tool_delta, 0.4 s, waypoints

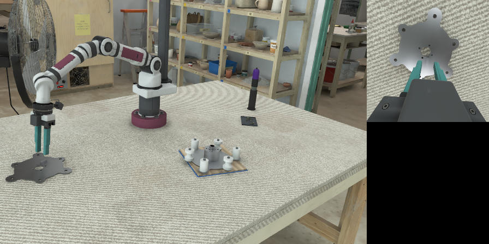R -473 598 1148, -6 99 -13, -88 0 47, 29. Camera 1419, 2 37 93, 100 -6 0

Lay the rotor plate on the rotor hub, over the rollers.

R495499542500500499500
